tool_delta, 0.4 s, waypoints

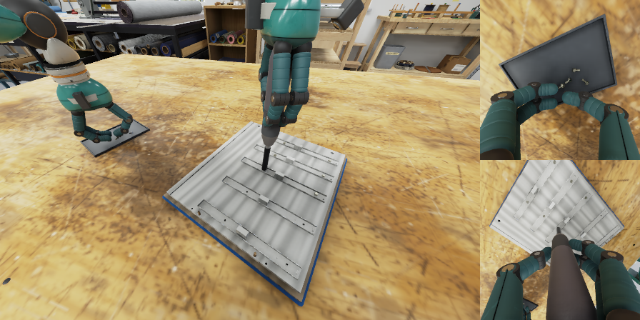R 50 125 232, -2 100 -5, 18 -4 -98, 21, tips 0 -18 143, 12 21 146, -12 18 146. L -340 263 350, 0 100 0, 89 0 46, 6, tips 0 12 129, 12 -11 130, -12 -11 130. Base. Head 15 45. Camera 278, 0 71 71, 100 0 0

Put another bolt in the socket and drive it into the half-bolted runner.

R501501503501500500485t500524488i500477490m500485495 L501500499500500500499t500500500i500500500m500501500 B500500500 E499500
